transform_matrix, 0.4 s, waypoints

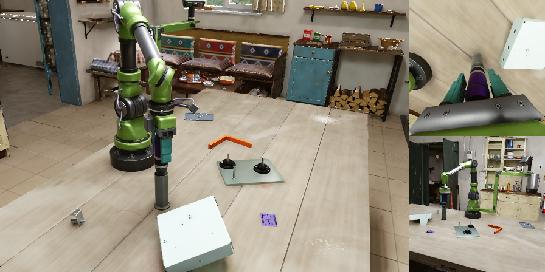R 238 -190 935, 0 -1 -100, 77 -63 0, 52. Camera 668 -895 1361, -36 84 -41, 91 41 4
matrix: 0.633 0.774 -0.002 0.238 0.774 -0.633 -0.007 -0.190 -0.007 0.003 -1.000 0.935; gripper: 0.052

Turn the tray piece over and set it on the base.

matrix: 0.632 0.775 -0.001 0.239 0.775 -0.632 -0.006 -0.190 -0.005 0.003 -1.000 1.018; gripper: 0.062
